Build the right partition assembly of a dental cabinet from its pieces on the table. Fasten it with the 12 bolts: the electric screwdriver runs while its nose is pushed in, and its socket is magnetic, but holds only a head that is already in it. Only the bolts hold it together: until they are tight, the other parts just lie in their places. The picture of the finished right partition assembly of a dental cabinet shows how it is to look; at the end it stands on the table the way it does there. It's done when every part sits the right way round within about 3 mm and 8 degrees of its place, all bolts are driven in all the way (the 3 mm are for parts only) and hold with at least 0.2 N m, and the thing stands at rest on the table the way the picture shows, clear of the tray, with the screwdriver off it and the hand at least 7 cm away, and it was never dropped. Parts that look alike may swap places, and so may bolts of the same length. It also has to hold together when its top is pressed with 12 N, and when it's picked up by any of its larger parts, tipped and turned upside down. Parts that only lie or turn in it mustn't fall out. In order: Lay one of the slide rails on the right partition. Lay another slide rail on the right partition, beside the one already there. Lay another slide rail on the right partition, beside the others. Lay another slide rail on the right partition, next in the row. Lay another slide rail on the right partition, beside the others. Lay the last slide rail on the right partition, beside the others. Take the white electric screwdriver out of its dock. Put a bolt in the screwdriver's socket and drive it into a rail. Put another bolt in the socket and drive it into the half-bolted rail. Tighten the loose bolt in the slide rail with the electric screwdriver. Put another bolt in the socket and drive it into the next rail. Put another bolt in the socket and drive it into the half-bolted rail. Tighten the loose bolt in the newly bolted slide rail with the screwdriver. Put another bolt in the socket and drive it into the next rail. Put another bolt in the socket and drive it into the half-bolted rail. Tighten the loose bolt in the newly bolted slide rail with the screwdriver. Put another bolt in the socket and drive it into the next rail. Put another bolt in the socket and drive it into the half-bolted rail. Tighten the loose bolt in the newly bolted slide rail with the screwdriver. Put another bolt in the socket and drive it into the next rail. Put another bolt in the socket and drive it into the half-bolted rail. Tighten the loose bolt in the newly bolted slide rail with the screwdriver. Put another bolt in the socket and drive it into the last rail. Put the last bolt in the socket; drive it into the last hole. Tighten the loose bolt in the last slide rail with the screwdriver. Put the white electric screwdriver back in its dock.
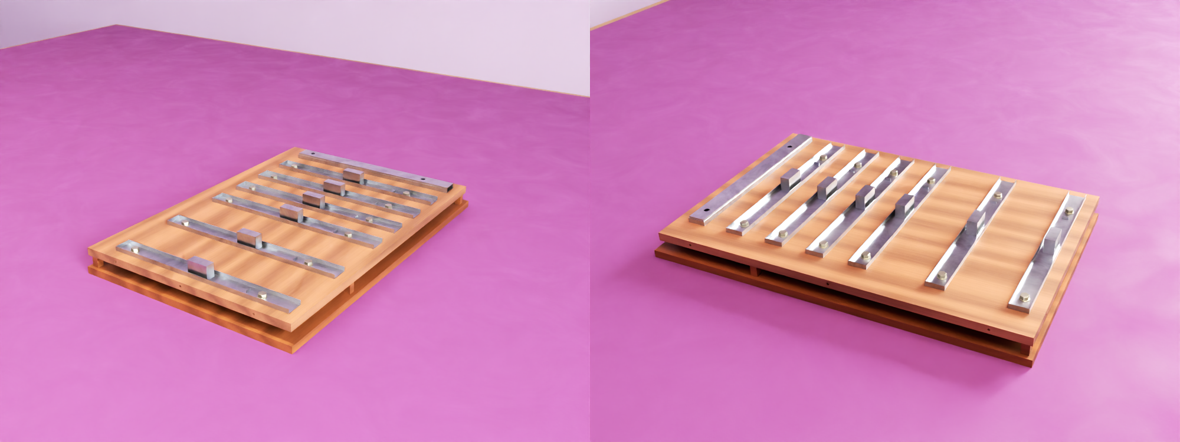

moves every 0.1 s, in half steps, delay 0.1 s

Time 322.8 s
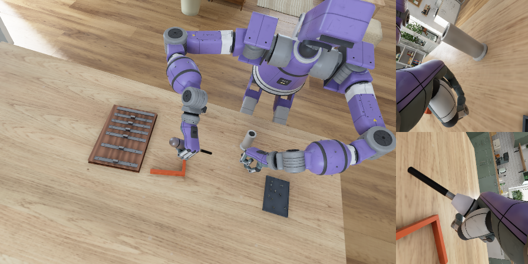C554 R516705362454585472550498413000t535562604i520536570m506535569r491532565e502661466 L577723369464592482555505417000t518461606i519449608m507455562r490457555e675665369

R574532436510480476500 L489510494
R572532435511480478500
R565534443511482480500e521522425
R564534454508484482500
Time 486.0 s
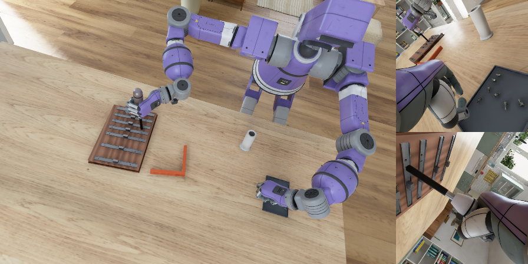C554 R459686408404511524477510403000t536563602i520536570m506535569r491532564e504649489 L595722339496600504576506435001t517465607i518441608m506457574r490460566e664671371

R505502516m500508490
R508504521
R506506519r499509488
R504508514
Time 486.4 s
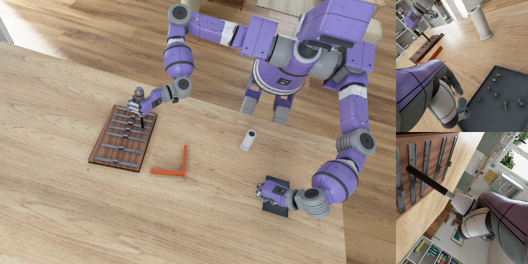C554 R460687412404511524477510403000t536563602i520536570m506536569r491532564e505646492 L595722339496600504576506435001t517465607i518441608m506457574r490460566e664671371

R501504509
R501500504
hold
Rm499508490
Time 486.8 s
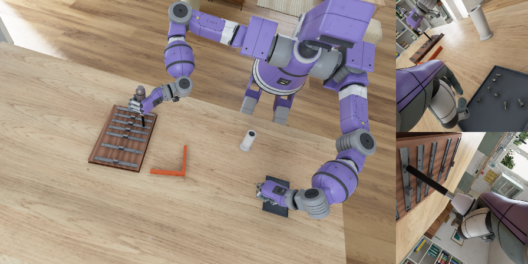C554 R460688414404511524477510403000t536564602i520536570m505535569r491532564e505645492 L595722339496600504576506435001t517465607i518441608m506457574r490460566e664671371

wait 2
Ri502510487
Rm500508490
hold
R500500500
R498502499
R497504501
hold
R499502502
